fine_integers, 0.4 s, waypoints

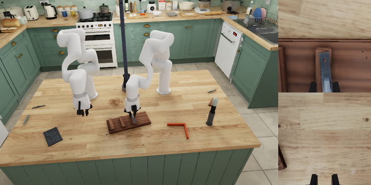R 470 -287 166, 0 1 -100, 0 -100 -1, 18. L 427 36 82, -6 -3 -100, -24 97 -1, 20. Camera 1444 44 1028, -80 4 -60, 7 100 -3
47028,-28651,16631,-31350,5,9,1802,42651,3558,8242,3729,-30514,292,2006

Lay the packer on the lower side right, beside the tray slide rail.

47029,-28650,16644,-31351,3,8,1800,42415,10603,11044,6343,-30057,188,4405
